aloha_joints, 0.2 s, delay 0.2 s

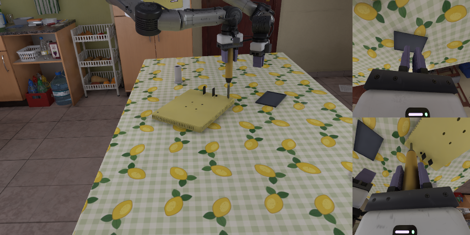R joints 73 0 -89 82 73 -88 -86, 477 112 216, 1 0 -100, -20 -98 0, 31. L joints 42 47 -54 105 60 -95 -106, 481 271 163, 0 0 -100, -46 89 0, 11. Torso joints 416. Base. Camera 1439 -606 571, -80 38 -47, 45 89 -6
[0.733, 0.813, -0.942, 1.834, 1.042, -1.664, -1.847, 0.11, 1.277, 0.007, -1.555, 1.433, 1.266, -1.544, -1.506, 0.33, 0.416, 0.000, 0.000, 0.000]

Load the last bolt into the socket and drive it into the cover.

[0.733, 0.814, -0.941, 1.836, 1.042, -1.664, -1.846, 0.11, 1.273, 0.004, -1.554, 1.416, 1.272, -1.544, -1.519, 0.00, 0.416, 0.000, 0.000, 0.000]
